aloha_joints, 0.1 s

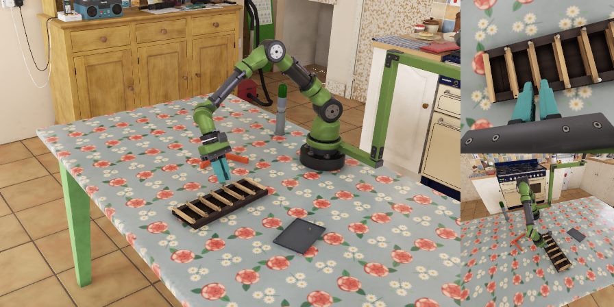R joints 23 41 13 90 -1 72 42, 445 -11 58, -8 46 -89, 99 10 -4, 13. Camera 1245 1129 814, -53 -73 -43, -82 58 2
[0.397, 0.722, 0.229, 1.576, -0.014, 1.256, 0.731, 0.14]

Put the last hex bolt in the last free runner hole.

[0.248, 0.634, 0.173, 1.623, -0.048, 1.250, 0.965, 0.14]
